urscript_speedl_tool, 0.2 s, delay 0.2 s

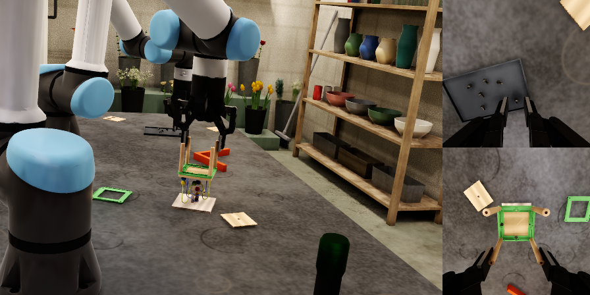R -12 299 1146, 0 100 0, -99 0 15, 72. L -96 397 1733, -1 100 0, 99 1 -14, 26. Camera 439, 3 26 97, 100 -10 0

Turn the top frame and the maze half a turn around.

speedl(in_tool([-0.023, -0.020, 0.004, 0.04, -0.01, 1.02]), a=5) # right
rq_move(69) # right
speedl(in_tool([0.000, 0.000, 0.000, 0.00, 0.00, 0.00]), a=5) # left
rq_move(177) # left
